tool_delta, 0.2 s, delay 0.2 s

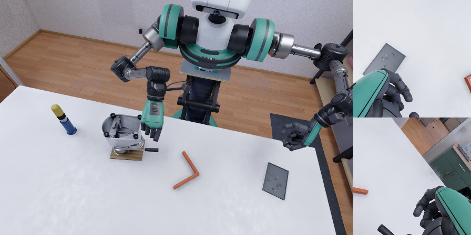R -47 616 387, -12 99 -4, 0 -4 -100, 18, tips 17 24 106, 17 70 108, 6 44 74, -10 41 66, -22 39 59. L 439 615 388, -74 57 34, -21 -69 69, 8, tips 18 -31 106, 18 -64 108, 6 -44 72, -10 -41 64, -21 -39 58. Base. Camera 851, 4 80 60, 100 -5 0

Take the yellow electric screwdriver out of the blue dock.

R409471507500502509499t500501500i500500500m500500500r500500500l500500500 L478460499529482500497t500497499i500503498m500500502r500500502l500500501 B500500500
